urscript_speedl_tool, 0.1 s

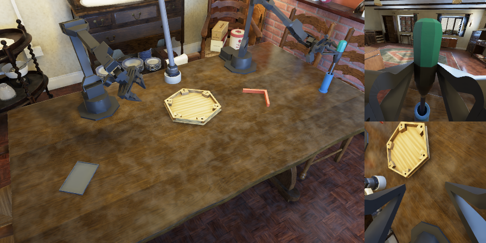R -184 668 953, 46 85 27, -20 40 -90, 66. L 805 621 1255, 67 7 -74, -74 0 -67, 34. Camera 1619, 0 66 75, 100 0 0

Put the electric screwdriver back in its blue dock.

speedl(in_tool([0.000, 0.000, 0.000, 0.00, 0.00, 0.00]), a=5) # right
rq_move(2) # right
speedl(in_tool([-0.106, -0.004, 0.006, -0.01, 0.05, 0.03]), a=5) # left
rq_move(164) # left
